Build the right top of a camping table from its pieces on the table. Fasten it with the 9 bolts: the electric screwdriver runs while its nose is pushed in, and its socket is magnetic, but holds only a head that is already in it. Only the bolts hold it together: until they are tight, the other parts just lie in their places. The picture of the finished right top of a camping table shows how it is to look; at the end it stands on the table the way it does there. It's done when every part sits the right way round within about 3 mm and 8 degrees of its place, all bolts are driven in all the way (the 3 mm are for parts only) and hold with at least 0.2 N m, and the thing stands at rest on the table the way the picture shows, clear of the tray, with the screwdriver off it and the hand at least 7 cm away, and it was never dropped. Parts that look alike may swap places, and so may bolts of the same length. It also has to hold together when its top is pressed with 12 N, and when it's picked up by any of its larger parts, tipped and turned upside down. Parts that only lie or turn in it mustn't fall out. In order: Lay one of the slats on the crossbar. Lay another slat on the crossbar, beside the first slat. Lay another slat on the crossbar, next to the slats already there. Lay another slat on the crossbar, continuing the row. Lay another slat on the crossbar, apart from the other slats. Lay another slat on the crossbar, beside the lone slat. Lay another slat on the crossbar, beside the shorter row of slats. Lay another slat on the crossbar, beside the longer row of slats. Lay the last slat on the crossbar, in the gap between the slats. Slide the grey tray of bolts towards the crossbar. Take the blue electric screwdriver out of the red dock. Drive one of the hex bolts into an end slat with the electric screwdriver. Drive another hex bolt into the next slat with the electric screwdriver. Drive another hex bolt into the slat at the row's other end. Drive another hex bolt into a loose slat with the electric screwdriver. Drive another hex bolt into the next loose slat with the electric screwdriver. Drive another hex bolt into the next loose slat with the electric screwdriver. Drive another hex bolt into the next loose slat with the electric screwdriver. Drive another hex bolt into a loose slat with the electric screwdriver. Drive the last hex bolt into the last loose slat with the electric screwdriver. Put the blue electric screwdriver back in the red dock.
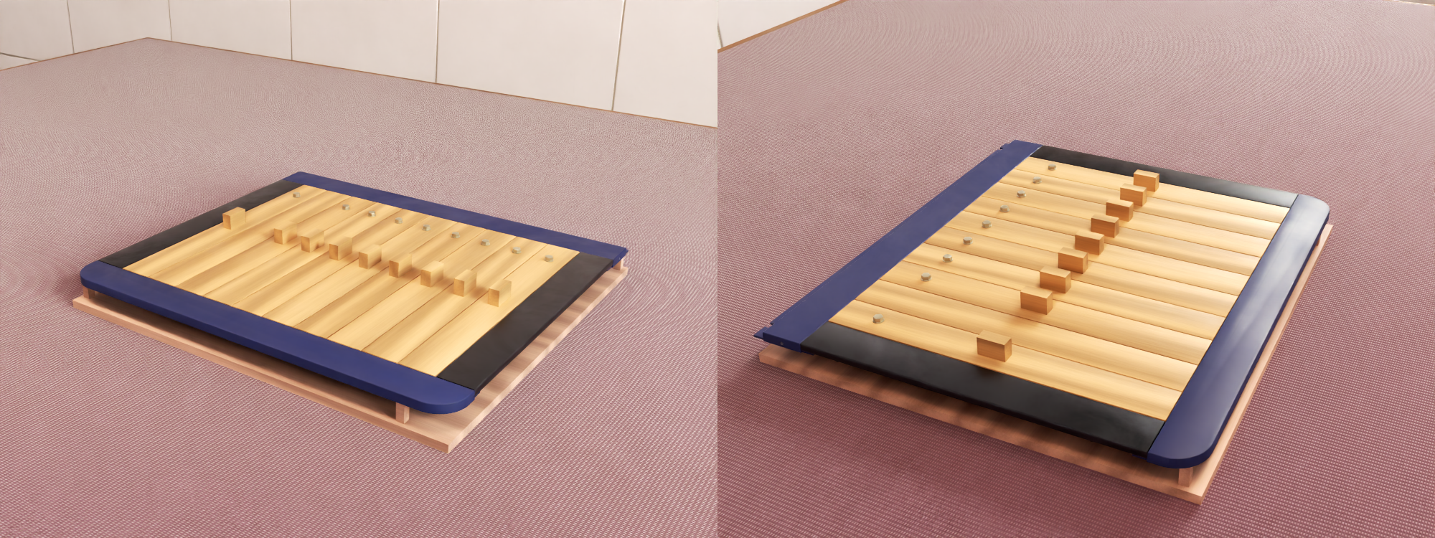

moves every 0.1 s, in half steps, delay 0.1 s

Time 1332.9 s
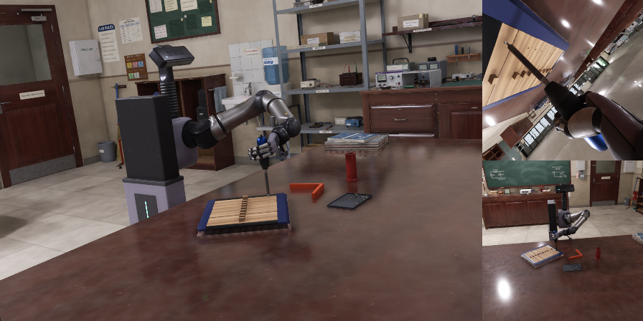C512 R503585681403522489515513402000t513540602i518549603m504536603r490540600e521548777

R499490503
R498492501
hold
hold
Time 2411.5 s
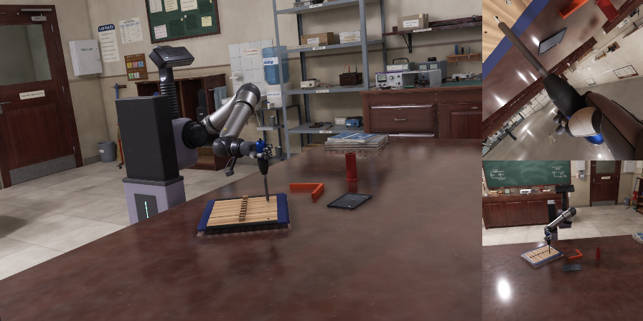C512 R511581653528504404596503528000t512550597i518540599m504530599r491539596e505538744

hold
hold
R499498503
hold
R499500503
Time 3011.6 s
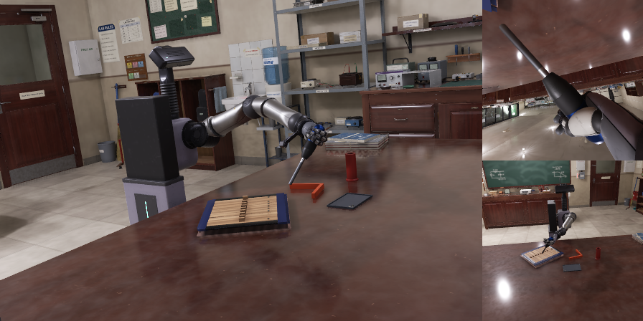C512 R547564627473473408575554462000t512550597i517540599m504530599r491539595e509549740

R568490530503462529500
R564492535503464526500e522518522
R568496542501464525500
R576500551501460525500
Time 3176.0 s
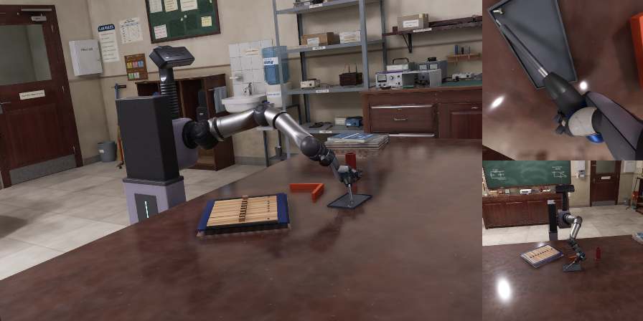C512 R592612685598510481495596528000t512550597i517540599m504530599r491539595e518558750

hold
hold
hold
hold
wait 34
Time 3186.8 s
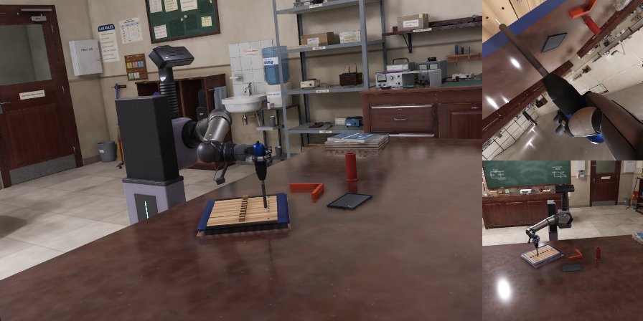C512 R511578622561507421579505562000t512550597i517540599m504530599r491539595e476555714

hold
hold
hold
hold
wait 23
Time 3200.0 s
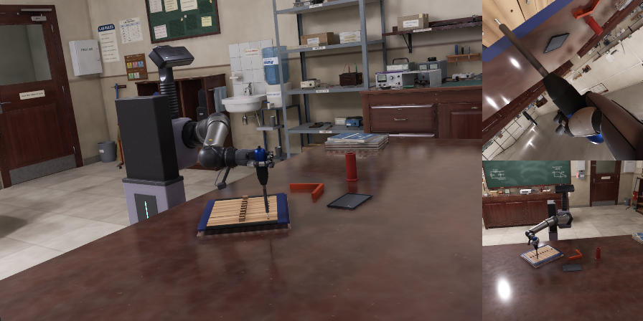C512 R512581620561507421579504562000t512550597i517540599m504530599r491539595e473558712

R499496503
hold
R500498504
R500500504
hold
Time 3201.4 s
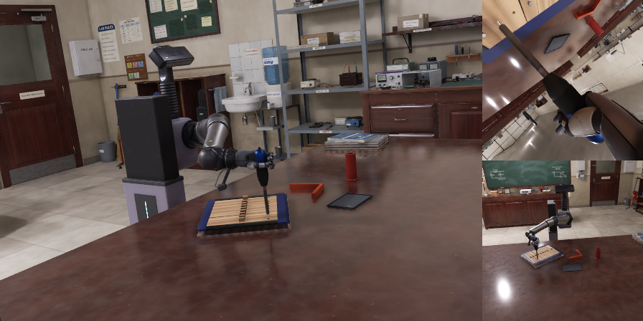C512 R512582620561507421579504562000t512550597i517540599m504530599r491539595e473559712

R499498505
R500500507
R500500507
hold
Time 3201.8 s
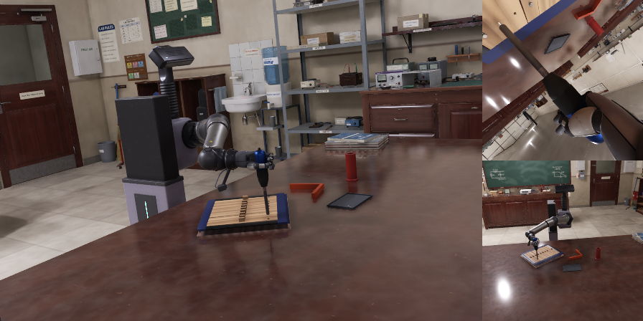C512 R512582620561507421579504562000t512550597i517540599m504530599r491539595e473559712

R500500504
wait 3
R500496504
hold
hold
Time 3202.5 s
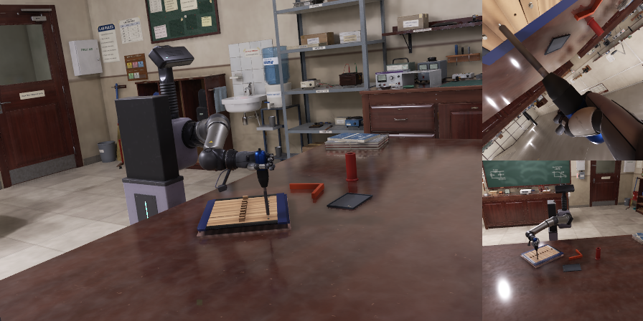C512 R512583621561507421579504562000t512550597i517540599m504530599r491539595e473559712

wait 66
R498498504
R498502504
R498506504
R500508504
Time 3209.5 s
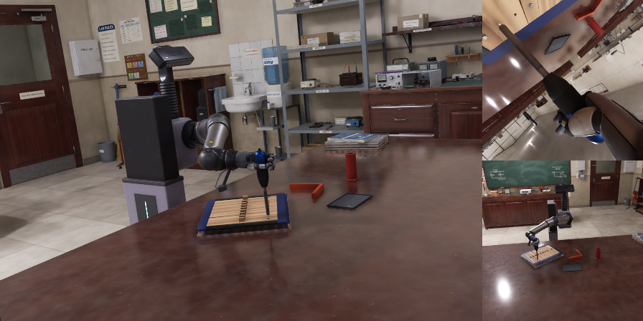C512 R512583621561507421579504562000t512550597i517540599m504530599r491539595e473559712

hold
hold
hold
hold
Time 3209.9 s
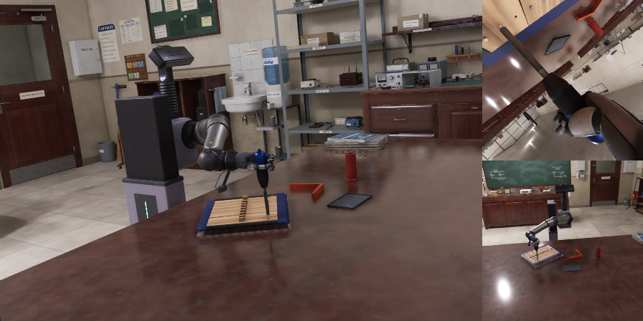C512 R512583621561507421579504562000t512550597i517540599m504530599r491539595e473559712

hold
R501504502
hold
R499504503
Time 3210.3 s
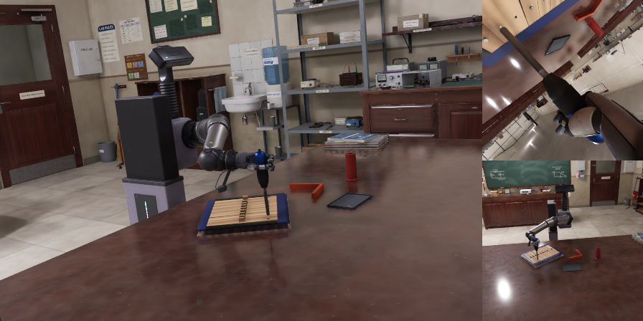C512 R512584621561508421579504562000t512550597i517540599m504530599r491539595e473560712

hold
R499504503
hold
hold
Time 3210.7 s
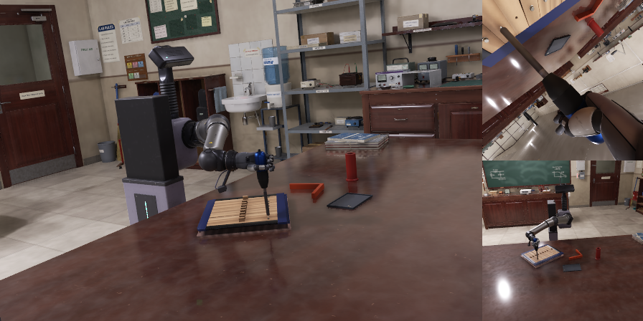C512 R512584621561508421579504562000t512550597i517540599m504530599r491539595e473560711

R499504503
hold
R499506503
hold
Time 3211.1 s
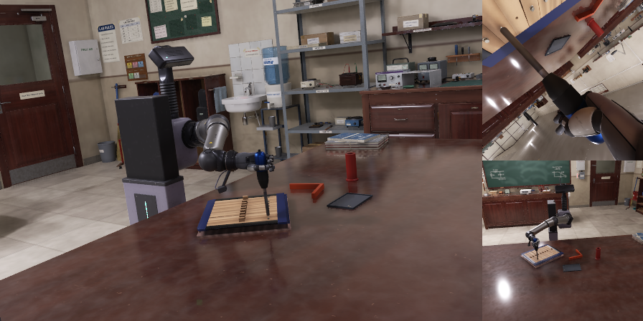C512 R512584621561508421579504562000t512550597i517540599m504530599r491539595e473560711

R501504502
hold
hold
R500504504
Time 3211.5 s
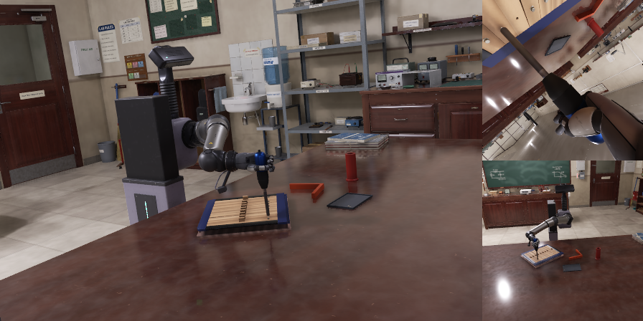C512 R512584621561508421579504562000t512550597i517540599m504530599r491539595e473560711

hold
R500506504
hold
R501504502
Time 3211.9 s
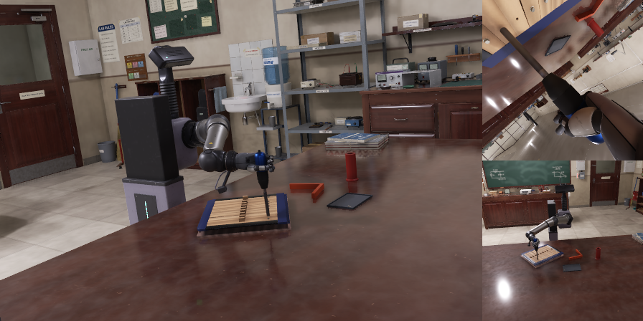C512 R512584621561508421579504562000t512550597i517540599m504530599r491539595e473560711

hold
R501504502
hold
hold
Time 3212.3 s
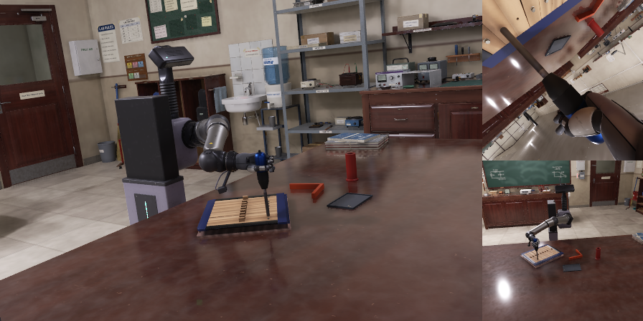C512 R512584621561508421579504562000t512550597i517540599m504530599r491539595e473560711

R499506503
hold
R499504503
hold
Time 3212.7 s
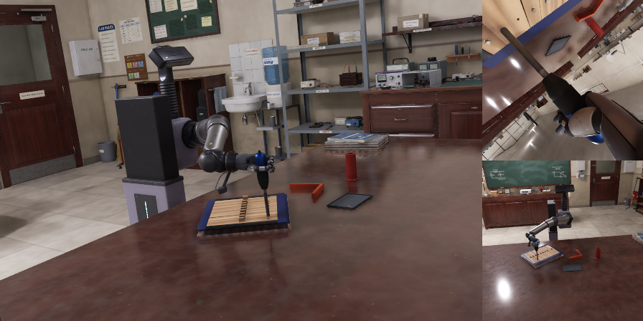C512 R512585621561508421579504562000t512550597i517540599m504530599r491539595e473560711

hold
R501504502
hold
R499506503
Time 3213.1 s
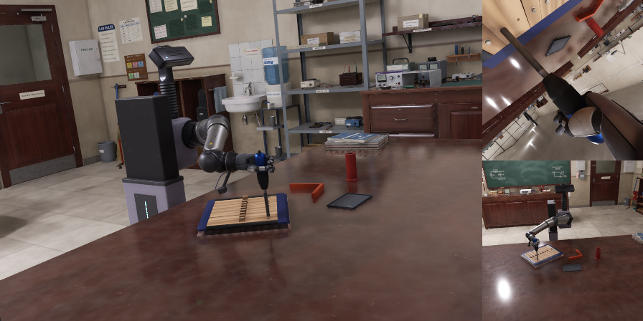C512 R512585621562508422578504562000t512550597i517540599m504530599r491539595e473560711

hold
hold
hold
hold
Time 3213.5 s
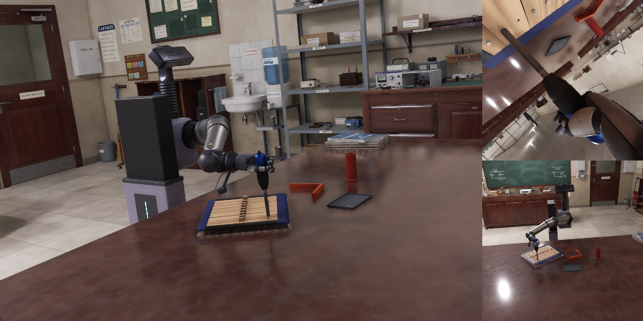C512 R512585621561508421579504562000t512550597i517540599m504530599r491539595e473560711

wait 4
Re534536503
hold
R505502504497500499500
hold
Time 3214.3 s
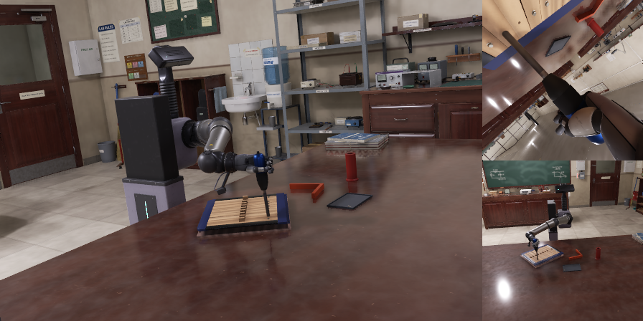C512 R511585621561508421579504561000t512550597i517540599m504530599r491538595e476563711

hold
hold
hold
hold
hold
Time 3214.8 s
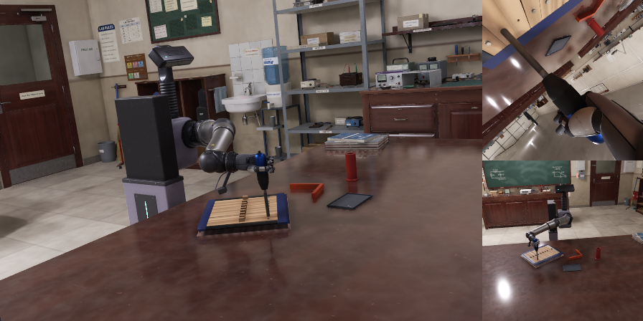C512 R512585621561508421579504561000t512550597i517540599m504530599r491538595e478564712

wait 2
R501502502
R501496502
R501490502
R502484503
R502480503
R500472504
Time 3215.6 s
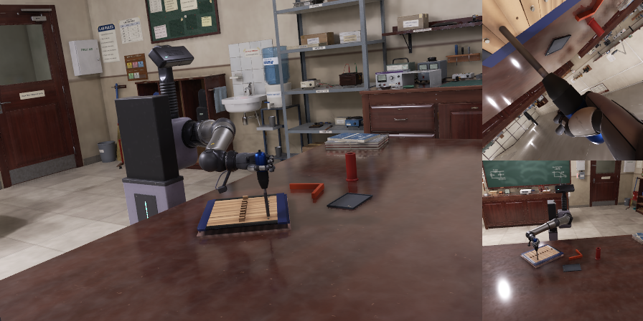C512 R512584621561508421579504561000t512550597i517540599m504530599r491538595e478564712

R499468505
R499476505
hold
hold
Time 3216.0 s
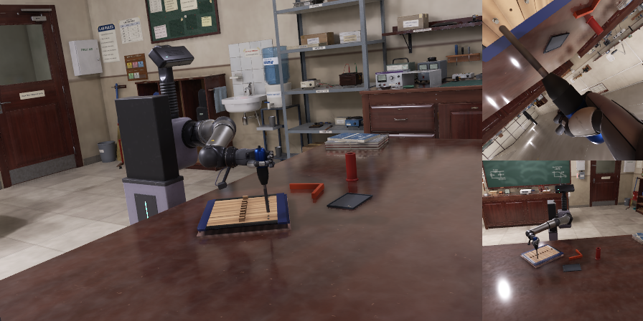C512 R512581621561507421579504561000t512550597i517540599m504530599r491538595e479562712

hold
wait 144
R503494505
R515488505499500498500
R535480508496502493500
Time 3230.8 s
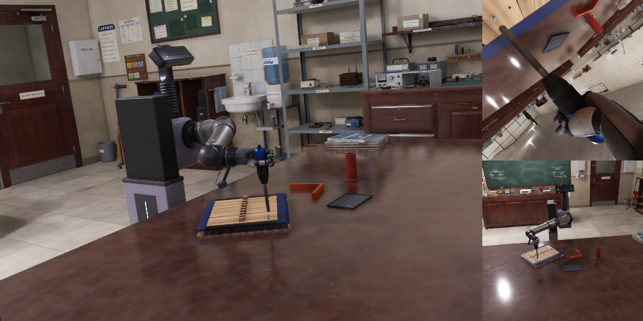C512 R512580621561507421579504561000t512550597i517540599m504530599r491538595e479562712

R568468509493504488500
R598458513490506483500
R616450513488508479500
R625446516487510478500
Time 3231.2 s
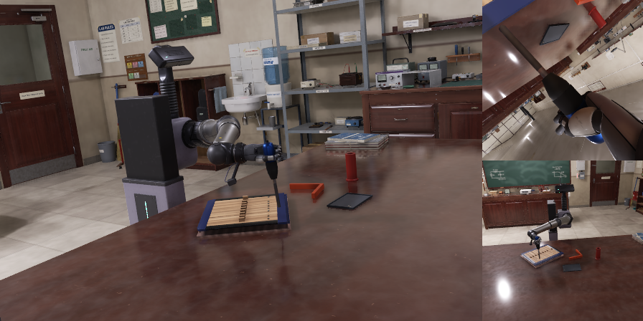C512 R521576621560501420580502560000t512550597i517540599m504530599r491538595e484562714

R628450518489514477500
R631454523490516475500
R634460528493522476500
R632464532494528482500
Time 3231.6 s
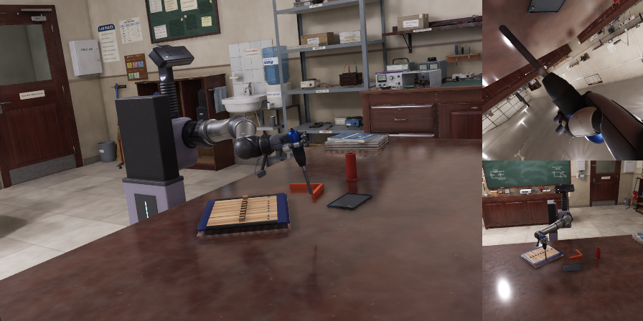C512 R542568623554488417584495555000t512550597i517540599m504530599r491538595e494564720

R618464536496532493500
R601462539496530500500
R586478545500524512500
R576506555508514521500
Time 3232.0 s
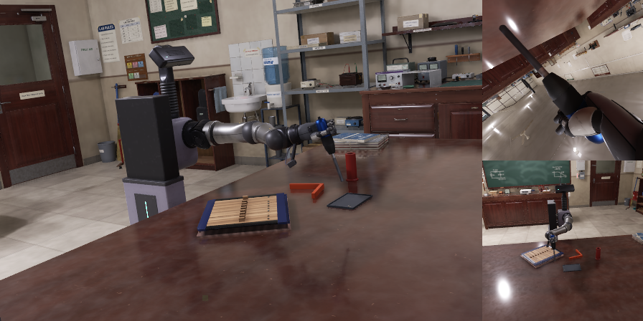C512 R562562628539483410591491541000t512550597i517540599m504530599r491538595e506573729

R565546560516504528500
R548582555526498529500
R530598543527496523500
R516596528523496516500
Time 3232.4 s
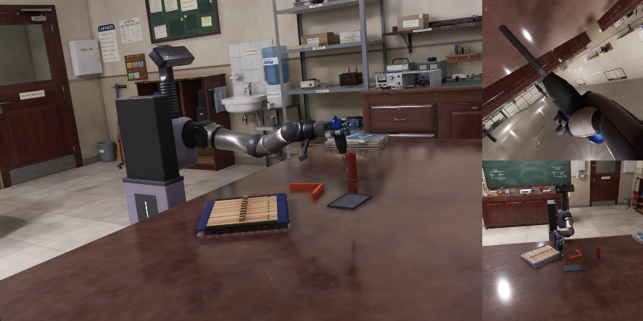C512 R573568635536495407593501536000t512550597i517540599m504530599r491538595e509586732

R507582517516496512500
R502564511
R499546505
hold
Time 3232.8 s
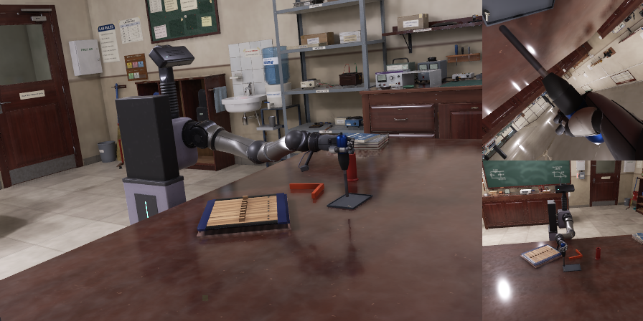C512 R575582638537508408592505538000t512550597i517540599m504530599r491538595e509592734

hold
hold
hold
hold
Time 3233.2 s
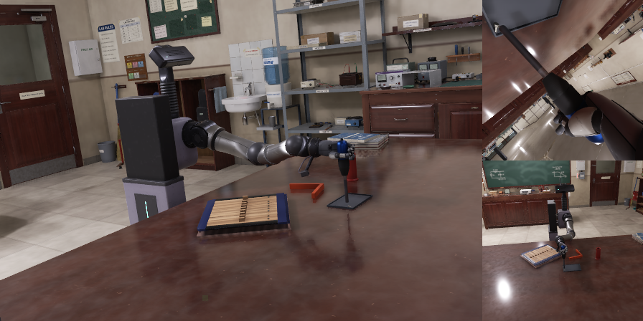C512 R575586639538508408592505538000t512550597i517540599m504530599r491538595e509594735

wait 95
R496500498
R494504490502502499500
R494508485501502497500
R496512489
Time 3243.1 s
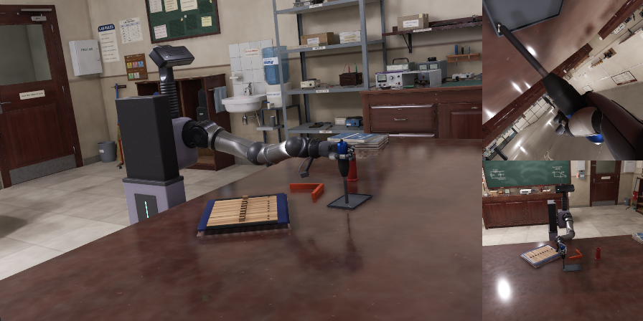C512 R575587637537508408592505538000t512550597i517540599m504530599r491538595e508593734

R497510495
R497506499
hold
hold
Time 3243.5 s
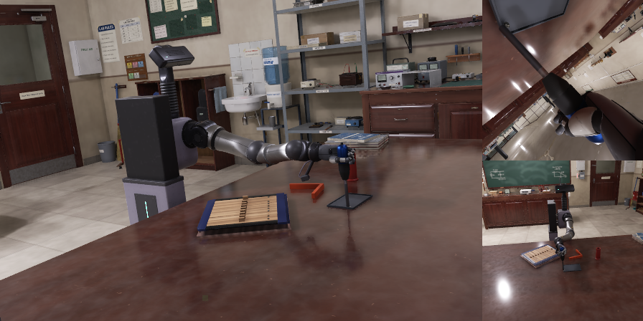C512 R574589636537508407593504537000t512550597i517540599m504530599r491538595e508592733

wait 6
R500498504
hold
R499500505
R498500504
hold
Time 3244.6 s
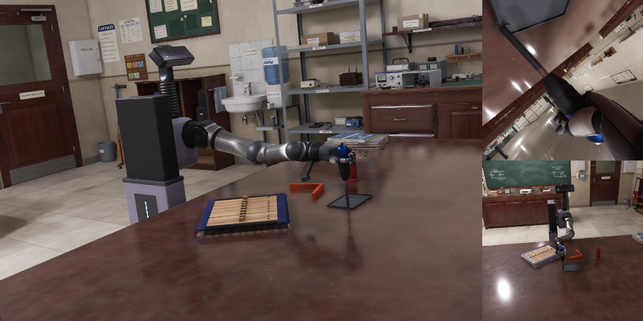C512 R575589636537508407593504537000t512550597i517540599m504530599r491538595e508592733

R499496503
hold
hold
hold
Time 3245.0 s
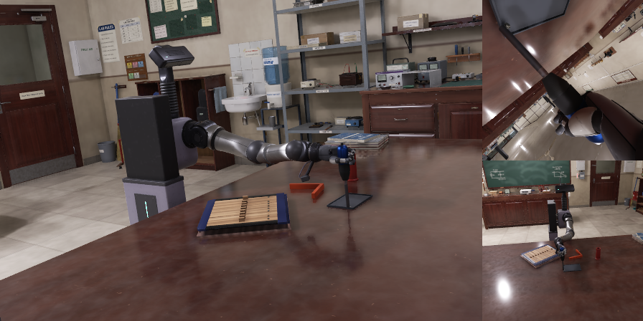C512 R575589636537508407593504537000t512550597i517540599m504530599r491538595e508592733

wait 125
R496496505
R493494504
hold
R495496507
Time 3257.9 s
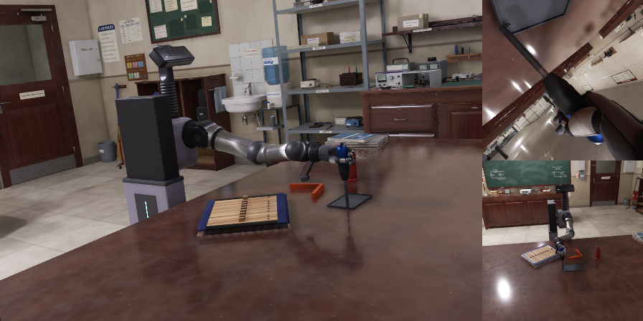C512 R574589636537508407593504537000t512550597i517540599m504530599r491538595e508592733

R498498508
R501498509
R501496509
R502496511
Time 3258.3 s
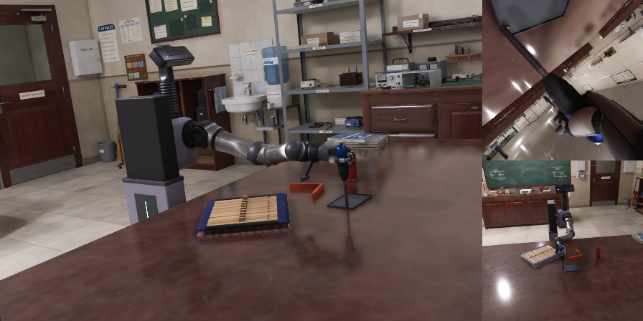C512 R574589636537508407593504537000t512550597i517540599m504530599r491538595e508593734

hold
R503496510
hold
R502494508
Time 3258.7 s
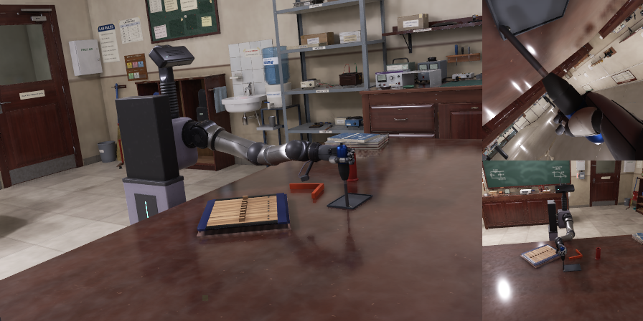C512 R575589637537508407593504537000t512550597i517540599m504530599r491538595e508594734

R501494506
hold
R499488505
R499482505
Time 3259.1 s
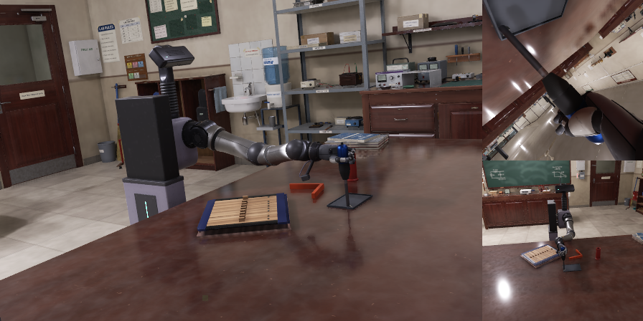C512 R575589637537508407593504537000t512550597i517540599m504530599r491538595e509594735

R503478512
R507480519
R507486519
hold
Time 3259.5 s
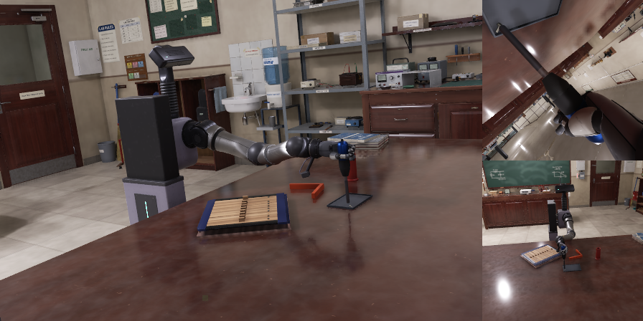C512 R576586639537508407593504537000t512550597i517540599m504530599r491538595e509594735

hold
hold
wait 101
R497488502502500499500
R496478500504504495500
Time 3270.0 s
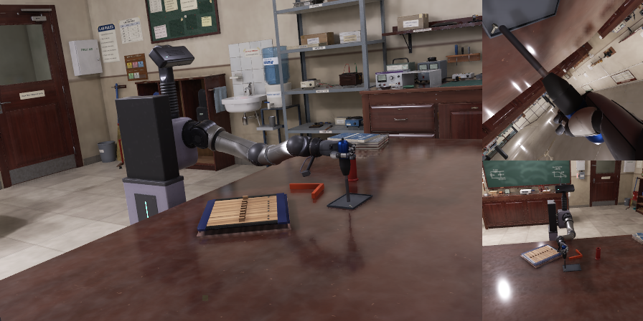C512 R576586640537508407593504537000t512550597i517540599m504530599r491538595e509595736

R493476492507510484500
R488482484513516474500
R486490476517520465500
R484492472519524461500
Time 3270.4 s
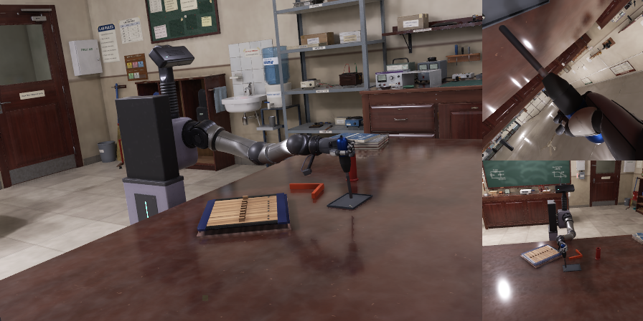C512 R575583638533509406594494532000t512550597i517540599m504530599r491538595e510593736

R483490471521526460500
R483490471521526460500
R482492473521526460500
R483496475522526462500
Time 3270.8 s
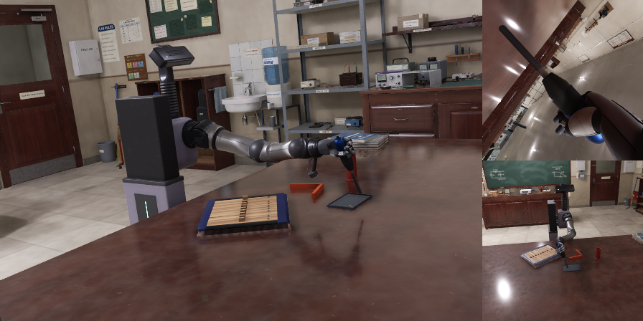C512 R573583633522513403594470517000t512550597i517540599m504530599r491538595e510591736

R481498476523528464500
R481502479526528464500
R479504480527528466500
R478508485528528468500
